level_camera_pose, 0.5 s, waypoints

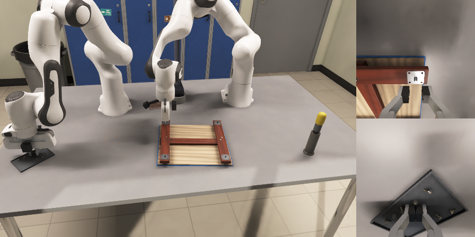R -610 800 925, 0 100 0, 100 0 8, 2. L -45 746 1152, 1 100 0, -2 0 100, 20. Camera 1576, 1 55 84, 100 -2 0
R347700481500600500600500508002 L489686538501600500498500600020

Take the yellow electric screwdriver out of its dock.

R347700481500600499600500509000 L489683538501600501498499600020
